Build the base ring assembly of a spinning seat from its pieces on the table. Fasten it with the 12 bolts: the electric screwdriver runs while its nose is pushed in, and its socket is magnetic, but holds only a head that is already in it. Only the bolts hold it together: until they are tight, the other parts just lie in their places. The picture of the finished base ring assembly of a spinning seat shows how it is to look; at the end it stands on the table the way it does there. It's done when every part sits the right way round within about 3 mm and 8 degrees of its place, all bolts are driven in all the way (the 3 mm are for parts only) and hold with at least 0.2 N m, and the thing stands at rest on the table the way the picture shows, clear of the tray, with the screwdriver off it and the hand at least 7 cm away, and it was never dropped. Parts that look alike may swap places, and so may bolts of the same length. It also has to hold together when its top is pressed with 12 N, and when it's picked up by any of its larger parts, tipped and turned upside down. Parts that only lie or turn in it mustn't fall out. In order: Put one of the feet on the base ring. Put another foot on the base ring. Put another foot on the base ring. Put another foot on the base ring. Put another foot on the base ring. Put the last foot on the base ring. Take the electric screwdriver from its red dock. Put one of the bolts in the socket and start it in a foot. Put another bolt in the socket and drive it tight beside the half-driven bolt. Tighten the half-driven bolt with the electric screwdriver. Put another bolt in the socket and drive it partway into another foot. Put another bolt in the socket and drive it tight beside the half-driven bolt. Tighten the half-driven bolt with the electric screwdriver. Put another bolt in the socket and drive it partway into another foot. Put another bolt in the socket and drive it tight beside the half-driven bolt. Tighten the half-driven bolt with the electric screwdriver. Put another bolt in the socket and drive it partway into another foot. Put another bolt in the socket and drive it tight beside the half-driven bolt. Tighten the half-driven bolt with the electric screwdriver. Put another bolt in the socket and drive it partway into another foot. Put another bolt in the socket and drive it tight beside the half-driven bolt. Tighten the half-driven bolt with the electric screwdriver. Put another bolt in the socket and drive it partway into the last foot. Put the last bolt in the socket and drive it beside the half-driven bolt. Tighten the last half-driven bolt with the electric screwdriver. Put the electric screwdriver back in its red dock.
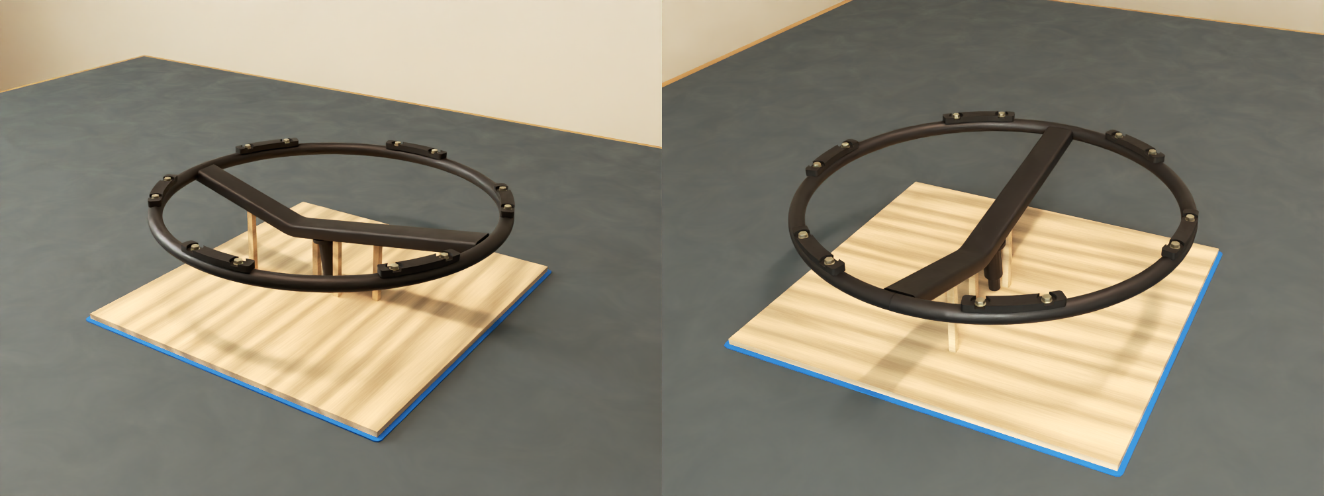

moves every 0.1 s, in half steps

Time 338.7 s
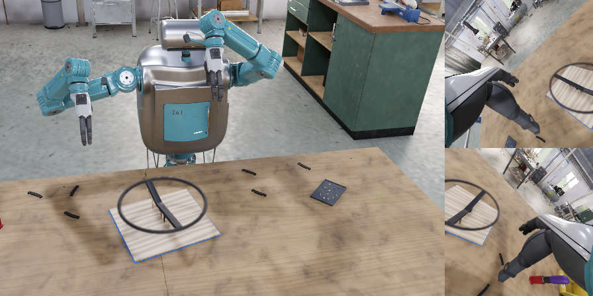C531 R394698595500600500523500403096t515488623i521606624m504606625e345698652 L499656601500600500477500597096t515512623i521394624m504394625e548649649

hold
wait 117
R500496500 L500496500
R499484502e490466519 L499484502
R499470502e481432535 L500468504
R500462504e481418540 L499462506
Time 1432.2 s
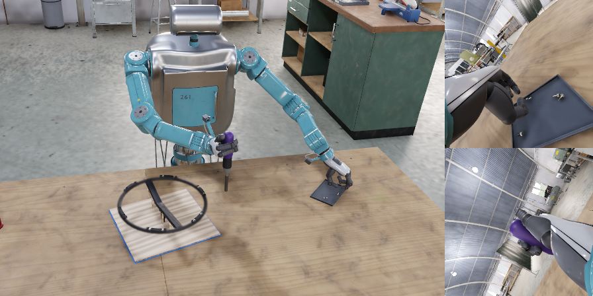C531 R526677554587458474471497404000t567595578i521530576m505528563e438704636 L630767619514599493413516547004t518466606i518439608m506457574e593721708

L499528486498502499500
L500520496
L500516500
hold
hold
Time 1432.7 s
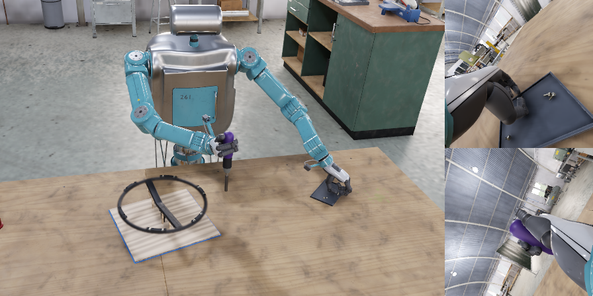C531 R526677555587458475471497404000t567595578i521530576m505528563e438704636 L630771617514599492414516548004t518466606i518439608m506457574e591722706

hold
hold
hold
hold
hold
Li500501499
hold
hold
hold
Li500500501
hold
hold
hold
hold
hold
hold
Li500499500
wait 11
Li500501500
hold
hold
hold
hold
hold
hold
L500502500i499500500
L500504500
L500506500
hold
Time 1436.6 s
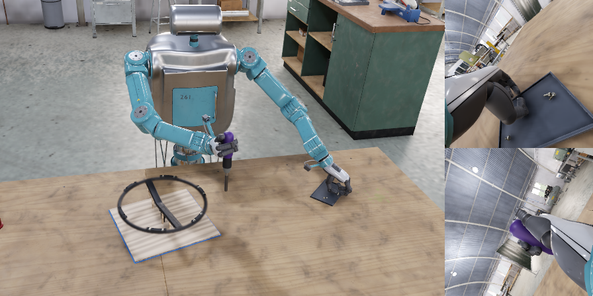C531 R525677555587458475471497404000t567595578i521530576m505528563e438704636 L630772617514599492414516547003t518466606i518440607m506457574e591722706

L499506502t500498499i500502499m500500499
Lt501496498i501504499m500500497
hold
Lt500498499m500500497
Lt500498500m500500497
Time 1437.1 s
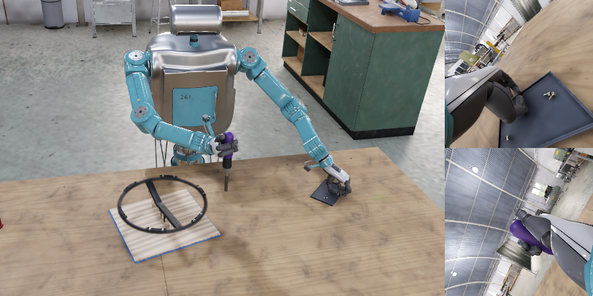C531 R526677555587458475471497404000t567595578i521530576m505528563e438704636 L630772617514599492414516547000t518463605i519444606m506457570e591723706

L500500500i500501500m500500497
Li500502500m500500497
Lt500499499m500500497
Lt500498499i500502500m500500497
Lm500500497
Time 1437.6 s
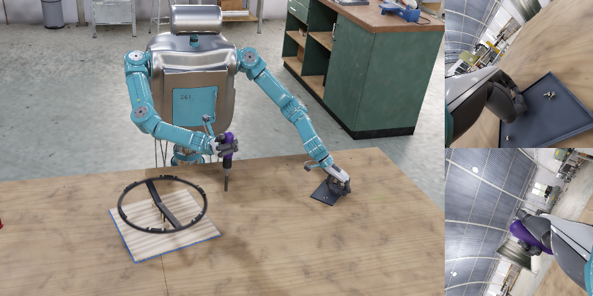C531 R526677555587458475471497404000t567595578i521530576m505528563e438704636 L630772617514599492413516547000t518461604i519446606m506457565e591723706

Lt499502502i499498502m500500506
Li499497503
Lt500504502i499494503
Lt500505501i499492503
Li499492502m500500502
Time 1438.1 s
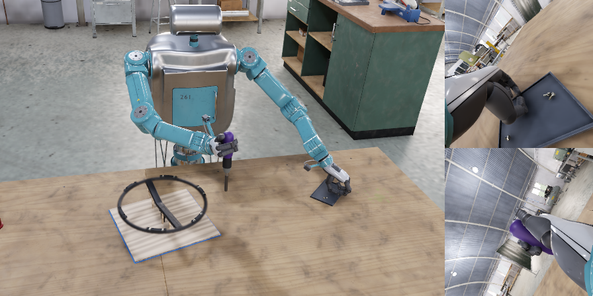C531 R525677555587458475471497404000t567595578i521530576m505528563e438704636 L630772617514599492414516548001t518465606i519441608m506457572e591723706

Li499493502m500500502
Li499495501m500500502
Li499497501
Li500502499
Li501504499
hold
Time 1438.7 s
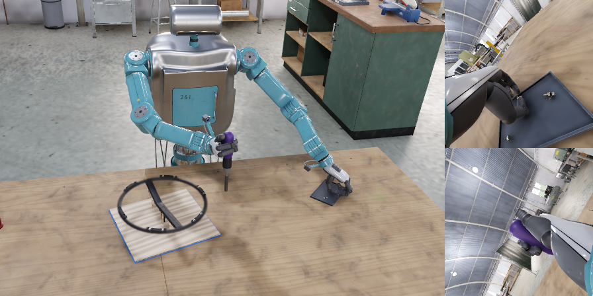C531 R525677555587458475471497404000t567595578i521530576m505528563e438704636 L630772617514599492413516547005t518466606i518437608m506457574e591723706

Lt500501501i500501500
Lt500497499i500504498m500500499
Lt500494497i501508496m500500497
Lt501492496i502509495
Lt501495498m500500497
Lt500505503i499500500m500500502
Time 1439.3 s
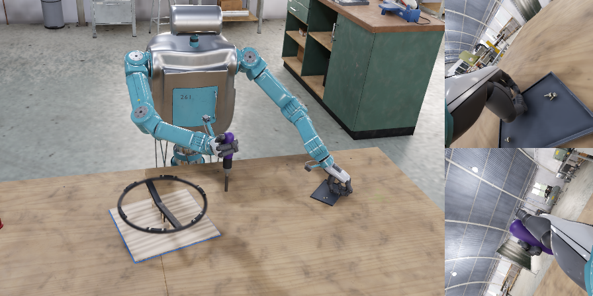C531 R526677554587458475471497404000t567595578i521530576m505528563e438704636 L631772617514599492413516547000t519460603i519440607m506457571e591722706

Li499499500m500500504
Lm500500502
Lt499503501i500501500m500500502
hold
Li500502500
Lt499502501
Li500503499
Lt500502501
Lt500502501
hold
Lt500502501i501503498
Li501504498
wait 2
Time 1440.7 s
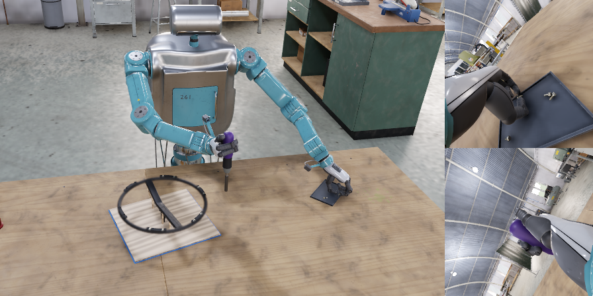C531 R526677554587458475471497404000t567595578i521530576m505528563e438704636 L630772617514599492413516547004t518467606i518438608m506457575e591722706

Li500504498
L497496501t500502502
L497488501
L498472504498502499500i501505497
L501460510498506499500t500500499i500500499
L505460516500510500500t500499499i500498501
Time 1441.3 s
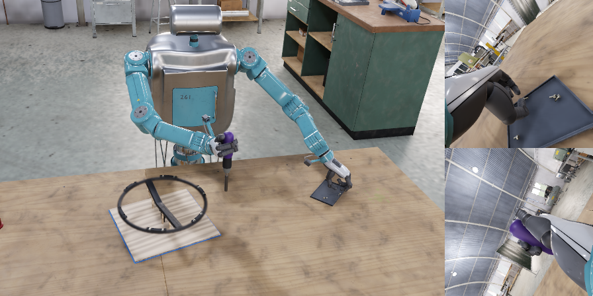C531 R526677555587458475471497404000t567595578i521530576m505528563e438704636 L630766619514599491415517550004t518468607i519442606m506457575e593721708

L506464522500514500500
L506474522500514500500
L507484517502512501500t500499500
L504492509
hold
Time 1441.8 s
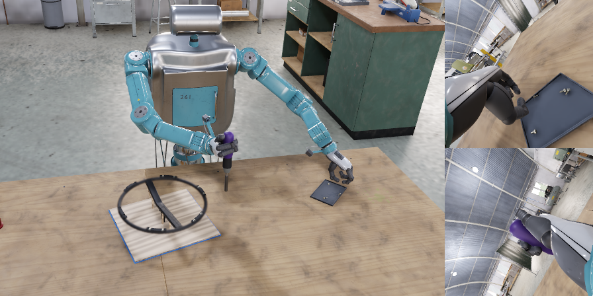C531 R526677554587458475471497404000t567595578i521530576m505528563e438704636 L631761623513599491420516558003t518467607i519440608m506457575e598718715

hold
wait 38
L499504497500502500500
L498512492
L495522484500504500500
L494534477500504500500
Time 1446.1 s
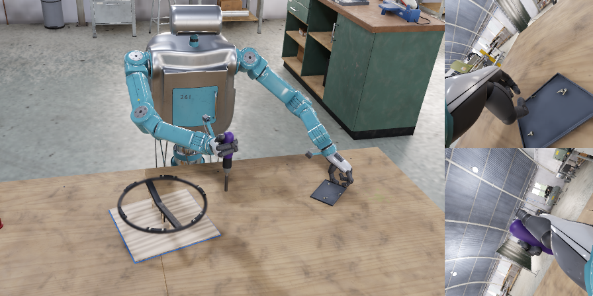C531 R526677555587458474471497404000t567595578i521530576m505528563e438704636 L631763621513599491421516559003t518466607i519440608m506457575e597719713

L494538477498504499500
L496534482
L499526490
L499518497
L500512500
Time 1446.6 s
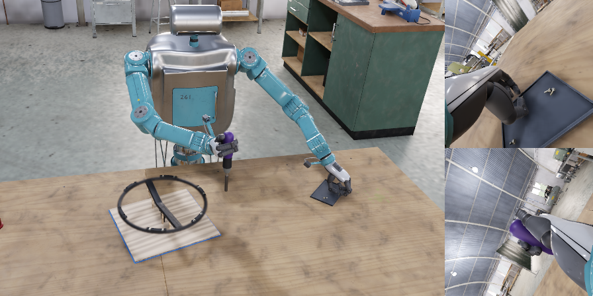C531 R526677554587458474471497404000t567595578i521530576m505528563e438704636 L630771617513599490422516560003t518466607i519440608m506457575e593722709

hold
Li499499501
hold
Lt500501500
Li499498501
hold
hold
hold
hold
Li500501500
hold
hold
Lt500501501
hold
hold
hold
hold
Lt500501502
hold
hold
hold
hold
hold
hold
hold
Lt500502501
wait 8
Lt500502500
hold
hold
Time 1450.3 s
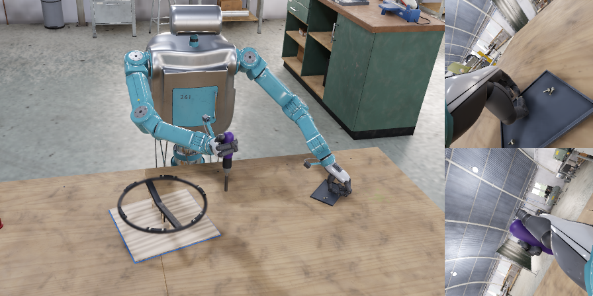C531 R526677555587458475471497404000t567595578i521530576m505528563e438704636 L630772617513599490422517560004t518467606i518439608m506457575e593722709

L499504502t500501501
L499506502
Lt500502501
L500508500t500501500i500501499
Lt500498500i500504499m500500498
Lt501496499i501505498m500500497
L499502502m500500497
L498504504m500500497
L498506504m500500497
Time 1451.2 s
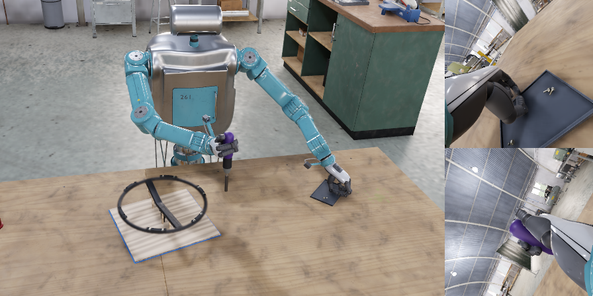C531 R526677554587458475471497404000t567595578i521530576m505528563e438704636 L631772616513599490422517560000t518463604i518441608m507457571e593722709

Lm500500497
L498508504m500500497
Lm500500497
Lm500500497
L496508503m500500497
L496510503m500500497
Lm500499498
hold
Lm500499499
Lm500499499
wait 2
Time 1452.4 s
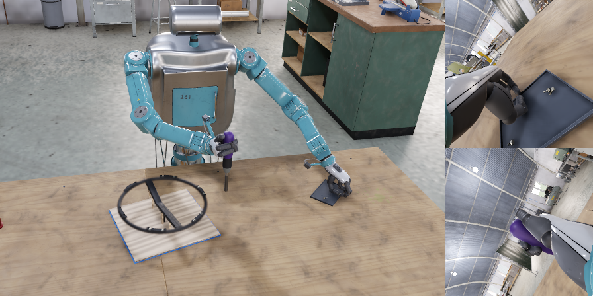C531 R526677555587458475471497404000t567595578i521530576m505528563e438704636 L631772616513599489422517560000t518463604i518441607m507455562e593722709

hold
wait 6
Le447552492
hold
L498504508502500501500t500499500i501504498
L501492507
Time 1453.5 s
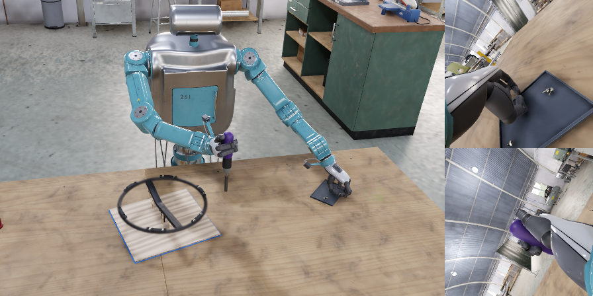C531 R525677554587458474471497404000t567595578i521530576m505528563e438703636 L630772616512599490422516561000t518462604i519440608m507455562e586728707

L498478508501500498500
L494470506500502496500
L499498502500500500500t500499501i500503500
L503514499t500499500
Lt500499500
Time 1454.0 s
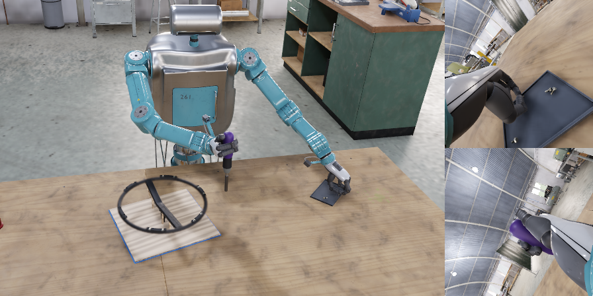C531 R526677554587458474471497404000t567595578i521530576m505528563e438703636 L630770617513599490422516561000t518461605i519446606m507455562e587728708

Lt500498500i500502500
hold
Lt499498500
Lt500498499i501502499
Li500502499
Lt500499500i500501500m500500502
Lt500503501i499496501m500501507
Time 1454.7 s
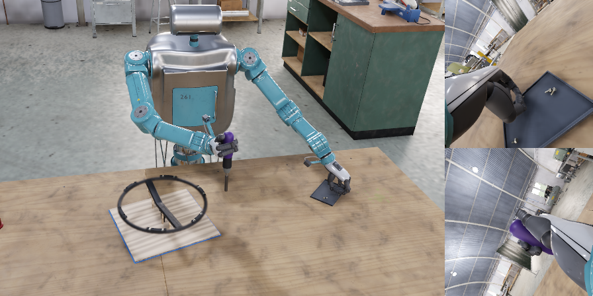C531 R526677554587458475471497404000t567595578i521530576m505528563e438703636 L630770617513599490422516561000t518460605i519447607m507455564e587728708

Lt500506501i499493501m500503508
Lt500507502i499493501m500501508
hold
Lm500499503
hold
Lm500500502
hold
Lt500500499
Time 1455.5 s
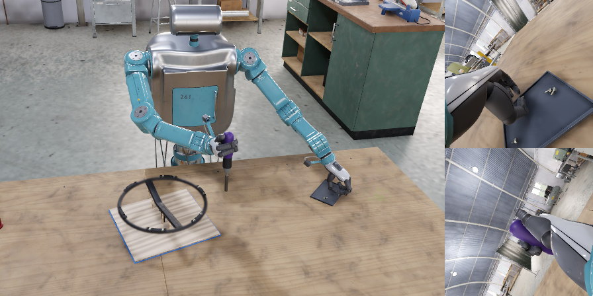C531 R526677554587458475471497404000t567595578i521530576m505528563e438703636 L630770617513599490422516561004t518467606i518440608m507457575e587728708

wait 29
L500496500
L502488501
L502474501
L500458500
L500440500
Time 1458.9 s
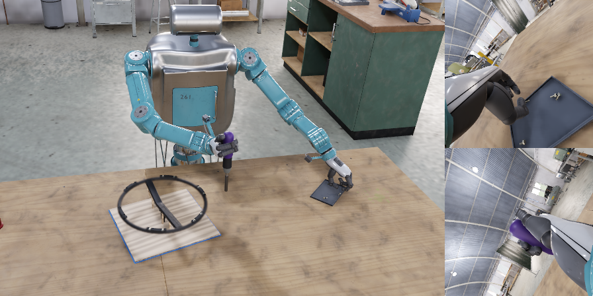C531 R526677555587458475471497404000t567595578i521530576m505528563e438703636 L630764617513599490422516561004t518467606i518440608m507457575e588727708

L500422500
L499406502
L501394503
L501398503
L500410500
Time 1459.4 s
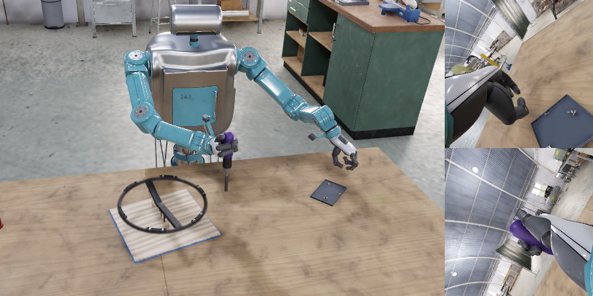C531 R526677555587458475471497404000t567595578i521530576m505528563e438703636 L630738617513599490422516561004t518467606i518440608m507457575e593720706

L501434498
L501456498
L500478500
hold
hold
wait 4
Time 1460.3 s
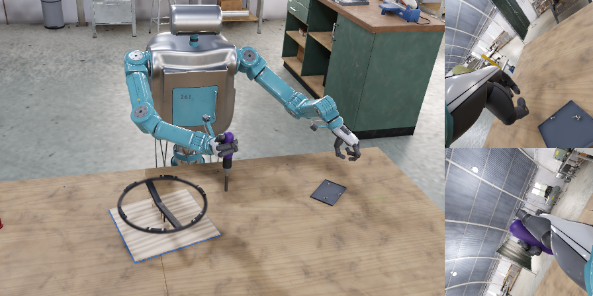C531 R526677555587458475471497404000t567595578i521530576m505528563e438703636 L630730617513599490422516561004t518467606i518440608m507457575e594716703

B500502500
B501509500
B503518500
B504527500
B505536500
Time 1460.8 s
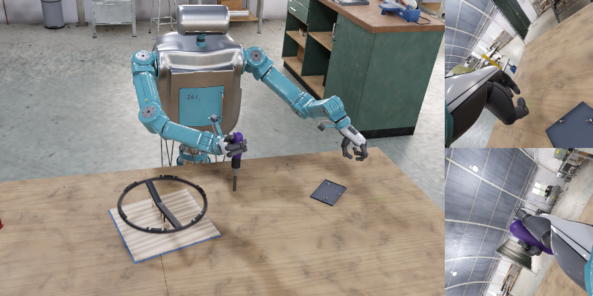C531 R535677555587458475471497404000t567595578i521530576m505528563e446703636 L640730618513599490422516561004t518467606i518440608m507457575e601716704

B507543500
B508549500
R503500499 B508555500
B509559500
B509563500
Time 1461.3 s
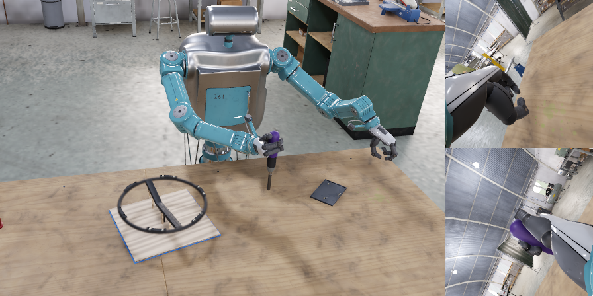C531 R565677558587458475471497404000t567595578i521530576m505528563e474703639 L670730621513599490422516561004t518467606i518440608m507457575e630716706

B510565500
B510566500
B510566500
B510566500
B509563500
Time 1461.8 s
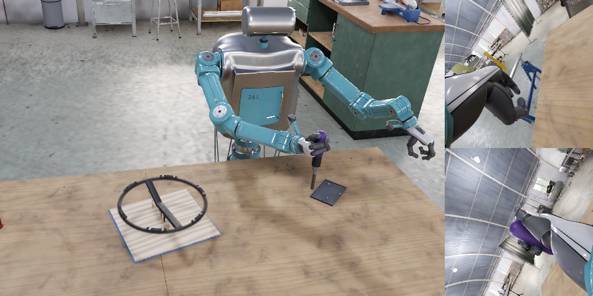C531 R602677562587458475471497404000t567595578i521530576m505528563e512703643 L707730624513599490422516561004t518467606i518440608m507457575e667716710

B509559500
B508554500
B507549500
L499498502 B506542500
B506535500
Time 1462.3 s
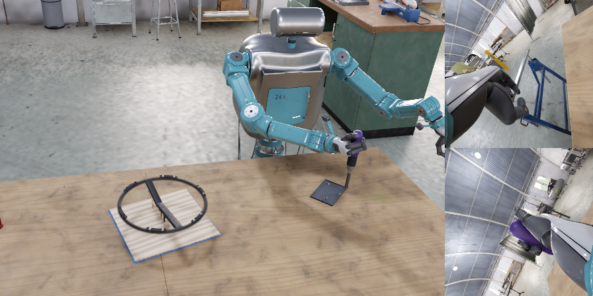C531 R631677565587458475471497404000t567595578i521530576m505528563e541703646 L735730627513599490422516561004t518467606i518440608m507457575e697716713

B504527500
B503518500
B501509500
hold
hold
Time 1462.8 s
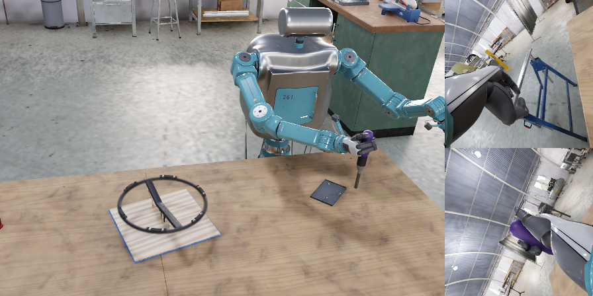C531 R637677565587458474471497404000t567595578i521530576m505528563e550703647 L742730628513599490422516561004t518467606i518440608m507457575e706716714

hold
hold
hold
hold
hold
L500500500
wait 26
L493502496500504500500
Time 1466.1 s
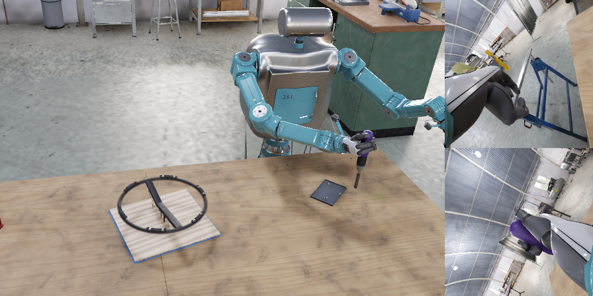C531 R637677565587458475471497404000t567595578i521530576m505528563e550703647 L742730628513599490422516561004t518467606i518440608m507457575e705716714

L484502491500508500500
L471506482500516500500
L460510476501524498500
L446512469503532499500
L436512463503536499500
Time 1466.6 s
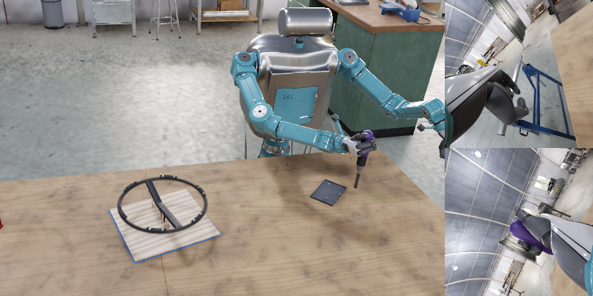C531 R637677565587458475471497404000t567595578i521530576m505528563e550704647 L733732623512599489434516574004t518467606i518440608m507457575e704717713

L430512462501538498500
L430514465500538500500
L429514468502540501500
L429514471502540501500
L426514476501538498500
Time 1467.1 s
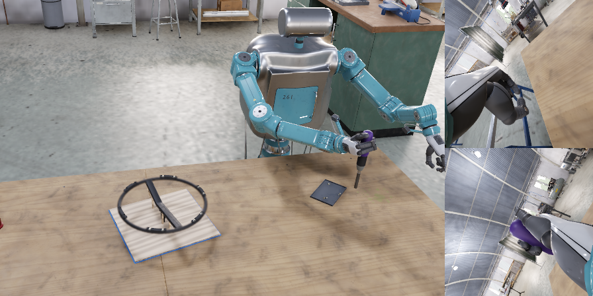C531 R637677565587458474471497404000t567595578i521530576m505528563e550703647 L714736613508599488464515592004t518467606i518440608m507457575e700719709

L425516480501538498500
L423514483502538501500
L422512485502540501500
L425512487501540498500
L427514488501538498500
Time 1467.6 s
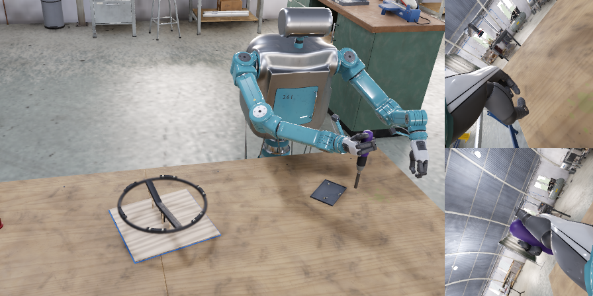C531 R637677565587458474471497404000t567595578i521530576m505528563e550703647 L694740608505599487500513599004t518467606i518440608m507457575e697721706

L426514490502538501500
L428514495502538501500
L428514499502538501500
L431514501503538499500
L432514504503540499500
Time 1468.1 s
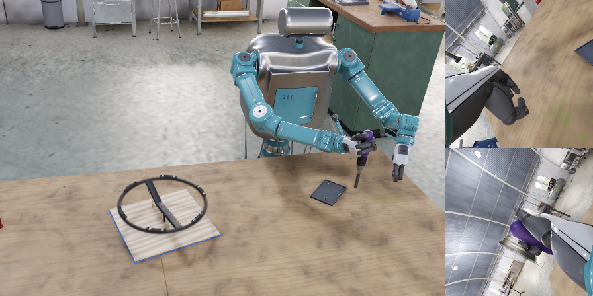C531 R637677565587458474471497404000t567595578i521530576m505528563e550703647 L674744607501599488534511593004t518467606i518440608m507457575e692721702

L433514507503540499500
L435516510502538501500
L435516510500538500500
L440516511501538498500
L441514512503538499500
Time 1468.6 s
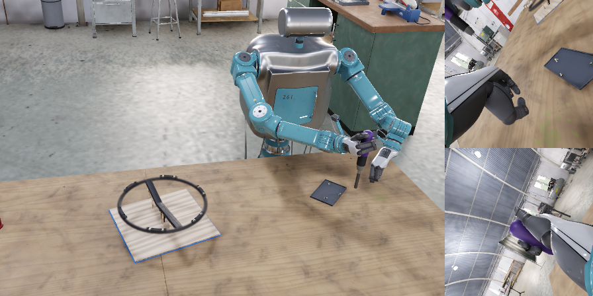C531 R637677565587458474471497404000t567595578i521530576m505528563e550703647 L657748609498599489565509575004t518467606i518440608m507457575e688722698

L442514514503538499500
L443516517503538499500
L448516520503538499500
L450514521503540499500
L454512523502540501500
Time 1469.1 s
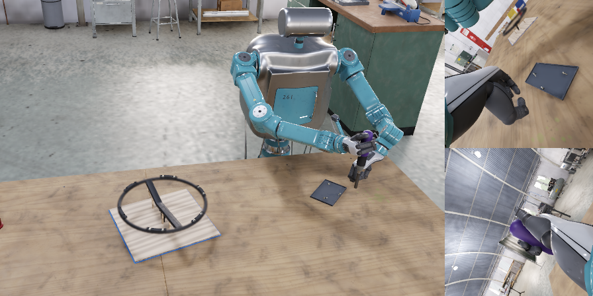C531 R637677565587458474471497404000t567595578i521530576m505528563e550703647 L642752614496600493588507548004t518467606i518440608m507457575e682721693

L456512526503538499500
L459512526503538499500
L462512525501538498500
L464514524501538498500
L467514523503538499500
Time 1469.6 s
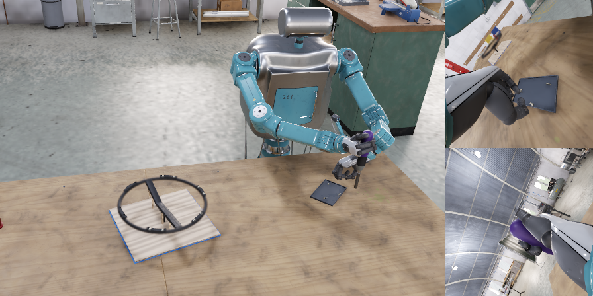C531 R637677565587458474471497404000t567595578i521530576m505528563e550703647 L631756620495600496599506514004t518467606i518440608m507457575e677720689

L469514524503538499500
L472514526503538499500
L478512524503538499500
L481510522503538499500
L482512520501536498500
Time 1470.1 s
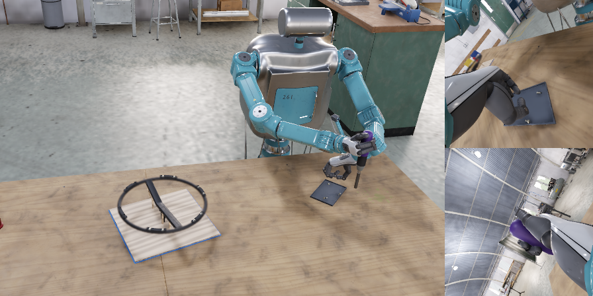C531 R637677565587458474471497404000t567595578i521530576m505528563e550703647 L625759627495600500598505479004t518467606i518440608m507457575e670718684

L484510516501530498500
L492508511501520498500
L494504506502514501500
L498502504
hold
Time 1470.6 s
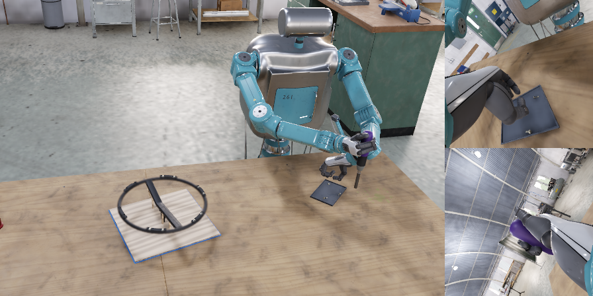C531 R637677565587458474471497404000t567595578i521530576m505528563e550703647 L622761629495600502592505462004t518467606i518440608m507457575e666716682

hold
hold
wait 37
L500504504
L502512508
L506522515500498500500
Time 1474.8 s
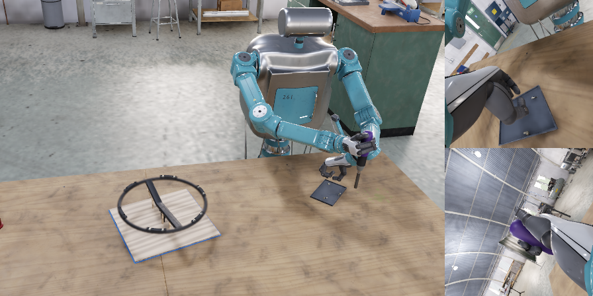C531 R637677565587458475471497404000t567595578i521530576m505528563e550703647 L622763630495600502592505462004t518467606i518440608m507457575e666717683

L506534522
L506538522502498501500
L503536515501498503500
L501528507
L501518503
